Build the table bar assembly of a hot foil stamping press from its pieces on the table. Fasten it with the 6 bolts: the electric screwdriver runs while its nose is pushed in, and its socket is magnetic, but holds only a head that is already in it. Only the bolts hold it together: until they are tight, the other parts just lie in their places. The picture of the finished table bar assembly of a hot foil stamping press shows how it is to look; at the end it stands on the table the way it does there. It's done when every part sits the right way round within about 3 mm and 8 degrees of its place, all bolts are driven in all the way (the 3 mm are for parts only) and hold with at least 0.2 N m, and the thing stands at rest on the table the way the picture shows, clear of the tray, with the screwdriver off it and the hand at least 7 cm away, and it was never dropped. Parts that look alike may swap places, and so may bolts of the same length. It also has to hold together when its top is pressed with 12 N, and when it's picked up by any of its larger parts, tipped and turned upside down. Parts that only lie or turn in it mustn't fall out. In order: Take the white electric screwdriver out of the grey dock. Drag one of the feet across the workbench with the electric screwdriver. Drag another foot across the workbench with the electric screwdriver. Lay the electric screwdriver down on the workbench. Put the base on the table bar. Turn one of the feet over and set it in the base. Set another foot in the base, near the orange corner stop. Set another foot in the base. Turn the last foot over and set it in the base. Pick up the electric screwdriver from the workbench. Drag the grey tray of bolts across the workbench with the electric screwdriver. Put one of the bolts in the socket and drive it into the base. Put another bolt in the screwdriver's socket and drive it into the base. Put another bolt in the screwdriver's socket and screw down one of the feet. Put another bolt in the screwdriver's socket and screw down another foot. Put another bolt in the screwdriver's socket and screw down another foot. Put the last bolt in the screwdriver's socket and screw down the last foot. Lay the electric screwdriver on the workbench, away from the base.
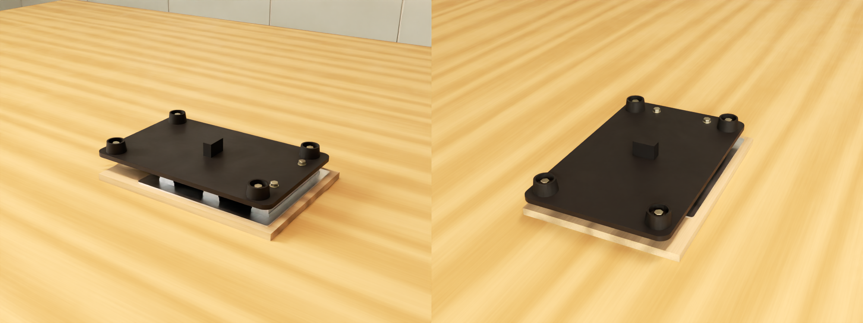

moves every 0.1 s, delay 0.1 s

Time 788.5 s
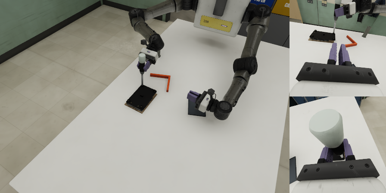C548 R498671460453541422414500552031e491652572 L560684424419499559559501581010e643670463

R502500501
R500501501
R498501500
R499501499
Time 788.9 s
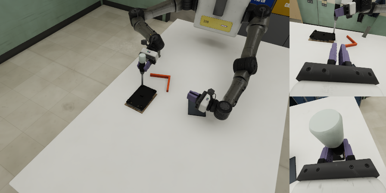C548 R499671460453541422414500552031e491653573 L560684424419499559559501581010e643670463

R502500499
R502501500
R500501501
hold
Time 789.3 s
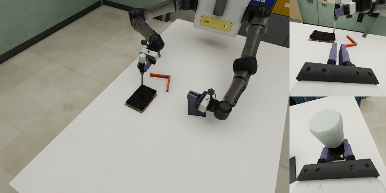C548 R499671460452541422415499552031e491653572 L560684424419499559559501581010e643670463

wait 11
R500502500
hold
R501503501
R501504501
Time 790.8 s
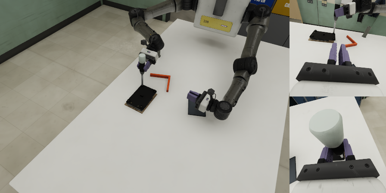C548 R499671460452540422415500552031e491653573 L560684424419499559559501581010e643670463

R501505501
R500505501
hold
R501504501
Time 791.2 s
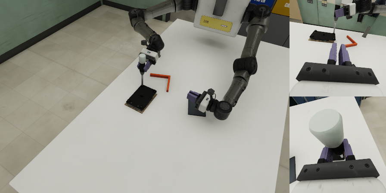C548 R499672460452540422414500552031e491653573 L560684423419499559559501581010e643670463

hold
hold
R501504501
hold
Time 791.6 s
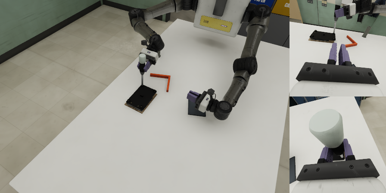C548 R499672460452540422415499552031e491654573 L560684423419499559559501581010e643670463

hold
hold
R501504501
hold
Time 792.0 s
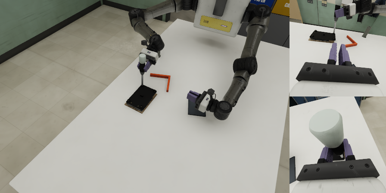C548 R499672460452540422414499552031e491654573 L560684423419499559559501581010e643670463

hold
hold
R501504501
hold
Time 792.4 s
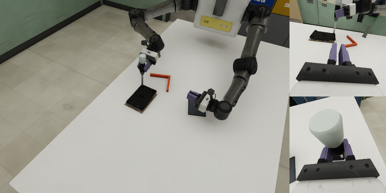C548 R499672460452540422414499552031e491654573 L560684423419499559559501581010e643670463

R501505501
hold
R501504501
R501503501
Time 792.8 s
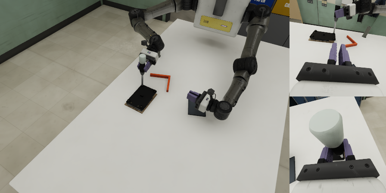C548 R499672460452540422414499552031e491654573 L560684423419499559559501581010e643670463

hold
hold
R501504501
hold
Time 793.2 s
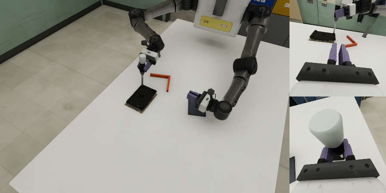C548 R499672460452540422414499552031e491654573 L560684423419499559559501581010e643670463

hold
R500505501
hold
hold
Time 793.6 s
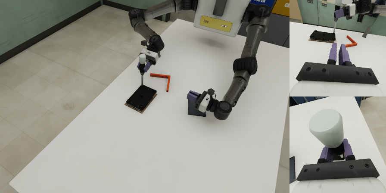C548 R499672460452540422414500552031e491654573 L560684423419499559559501581010e643670463

R501504501501500499500
hold
hold
R501505501
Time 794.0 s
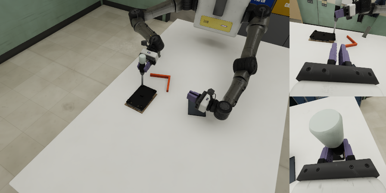C548 R499672460452540422414500552031e491654573 L560684423419499559559501581010e643670463

hold
hold
hold
R500504501
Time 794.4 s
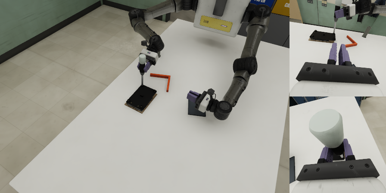C548 R499672460452540422414500552031e491654573 L560684423419499559559501581010e643670463

hold
hold
hold
hold
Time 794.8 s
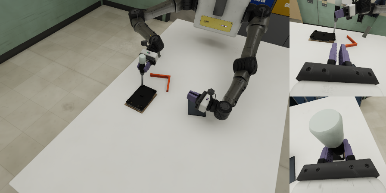C548 R499673460453540421414500552031e491654573 L560684423419499559559501581010e643670463

hold
R501505502
hold
R500505501
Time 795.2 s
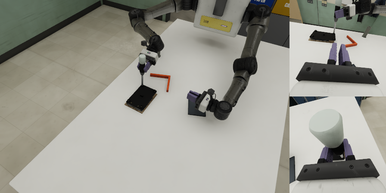C548 R499673460453540421414500551031e491654573 L560684423419499559559501581010e643670463

hold
hold
hold
hold
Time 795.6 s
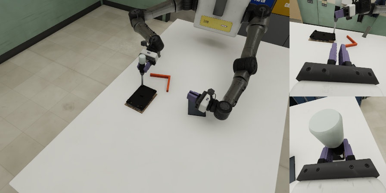C548 R499673460453540421414500552031e491654573 L560684423419499559559501581010e643670463

hold
hold
hold
hold
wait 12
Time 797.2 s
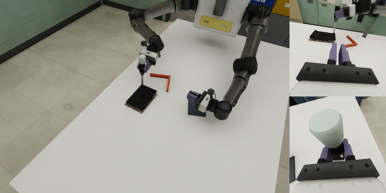C548 R499673460453540421414500552031e491654573 L560684423419499559559501581010e643670463

hold
hold
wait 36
R500502500501499499500
R500500500501498499500
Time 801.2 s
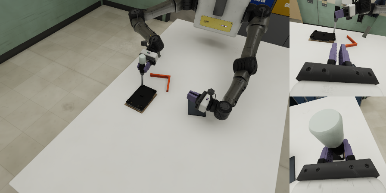C548 R499673460453540421414500552031e491654573 L560684423419499559559501581010e643670463

R500499499501497500500
R500498498500496500500
hold
R500498499500499500500
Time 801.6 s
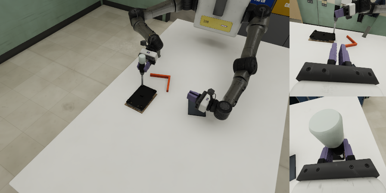C548 R499672460457541420412500547031e491653574 L560684424419499559559501581010e643670463

R500497499
R500496499
hold
R500495500
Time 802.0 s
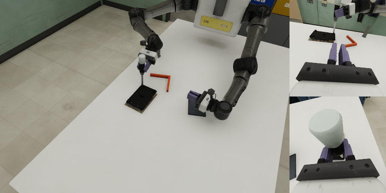C548 R499672460457541420412500547031e491653574 L560684424419499559559501581010e643670463

R499497500
R499498500
R499497500
R500494500
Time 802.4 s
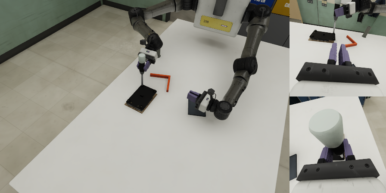C548 R498671460457541420412500547031e491652574 L560684424419499559559501581010e643670463

R500490500500501500500
R500487500500502500500e499491497
R500486500500503500500
R500486499500503500500
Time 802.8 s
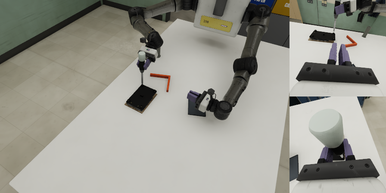C548 R498666460455541421413500549031e490650573 L560684424419499559559501581010e644671463

R500490499
R499494500499502500500
hold
R500499500
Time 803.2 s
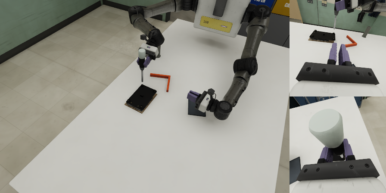C548 R498663460453541422414500552031e490649572 L560684424419499559559501581010e644671463

hold
hold
hold
hold
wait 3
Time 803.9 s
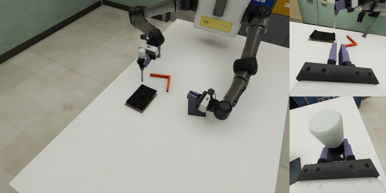C548 R498663460453541422414500552031e491649572 L560684424419499559559501581010e644671463

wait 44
R503498501501500499500
R507498503503500498500
R514495505505501495500
R522493508508501492500
R532491511511501488500
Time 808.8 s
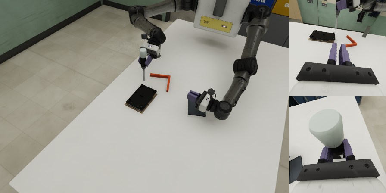C548 R503662461455548425415502553031e491646570 L560684424419499559559501581010e644671463

R539491514514502486500e505484485
R544494516516502485500 Le499497500
R547499516517502484500
R547508517519501485500e510494477
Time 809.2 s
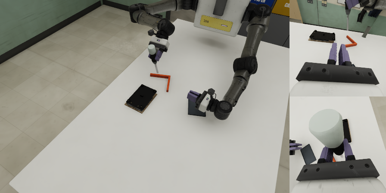C548 R520660468466571438418509556031e493642563 L560684424419499559559501581010e643670463

R548512517519500486500 Le500500500
R547517517520500487500
R546518518520500487500
R546519518520499487500
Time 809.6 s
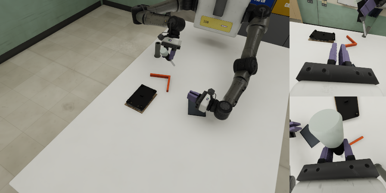C548 R540665475482590461420509559031e498641554 L560684424419499559559501581010e643670463

R547517519521498487500
R546517519521497488500
R544516518521497489500
R544517517522496489500e518504478
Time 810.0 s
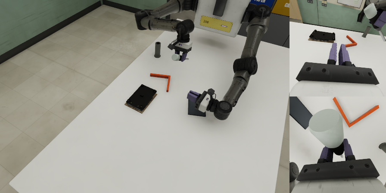C548 R559673483501599490419506559031e505646544 L560684424419499559559501581010e643670463

R543518516522495489500e519502478
R538520514522495490500 Le500499500
R532525512521494490500
R521534508515496493500
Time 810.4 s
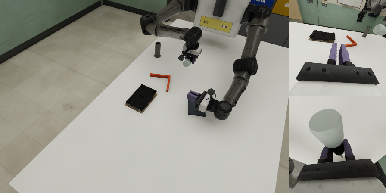C548 R577682489515596523416501554031e514651535 L560684424419499559559501581010e643670463

R508544504507498497500
R501546503
R499542503
R500534502
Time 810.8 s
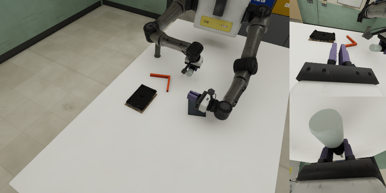C548 R580700491519592533414499551031e516662536 L560684424419499559559501581010e643670463

R501526501
R501517500
R500510499
R500504499
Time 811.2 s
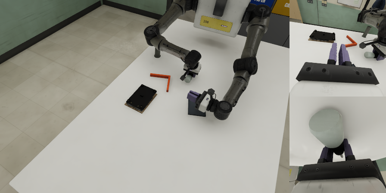C548 R581710492519593533414500551031e517666537 L560684424419499559559501581010e643670463

R500503499
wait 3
L500499499
R500504499500500499521
hold
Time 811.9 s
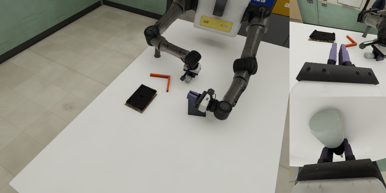C548 R581710492519593532414500552031e517667537 L560684424419499559559501581010e643670463

hold
hold
hold
hold
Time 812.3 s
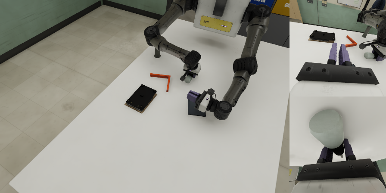C548 R582711491520593532414501551041e517667537 L560684423419499559559501581010e643670463

hold
hold
hold
R494500501
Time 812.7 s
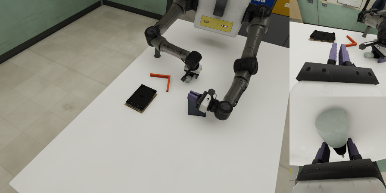C548 R582710491520593532414501551051e518667537 L560684423419499559559501581010e643670463

R493495499
R494485497
R496476493
R497469491e499479493
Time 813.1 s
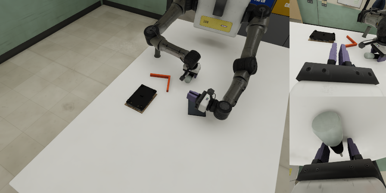C548 R579706490520592532414500552052e517664537 L560684424419499559559501581010e643670463

R499464492500500500505
R499461495
R499462498500500501507e498474495
R499467500
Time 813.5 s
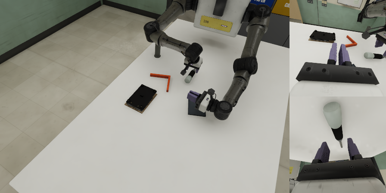C548 R579691487520593532414500552053e516653534 L560684423419499559559501581010e643669463

R500474500
R501483500e499486498
R501488500
Re499491500
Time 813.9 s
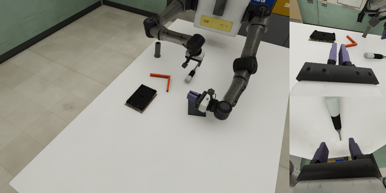C548 R579681487519593532414500552059e516647533 L560684424419499559559501581010e643669463

Le502504500
R499500499500500499504
hold
R500499500500500500500
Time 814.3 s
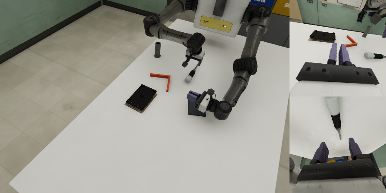C548 R579680487520593532414500552059e516646533 L560684424419499559559501581010e643670463

R500501500
R500501500500500500497
hold
hold
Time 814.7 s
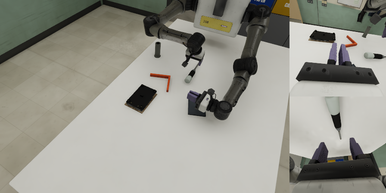C548 R579680487520593532414500552063e516646533 L560684423419499559559501581010e643670463

hold
hold
hold
hold
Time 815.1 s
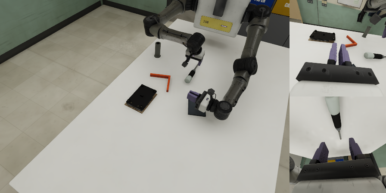C548 R579680487520593532414500552060e516647533 L560684424419499559559501581010e643670463

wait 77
L500500500500500500540
hold
hold
hold
hold
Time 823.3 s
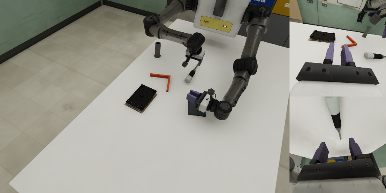C548 R579680487520593532414500552060e516647533 L560684424419499559559501581031e643670463

hold
hold
hold
hold
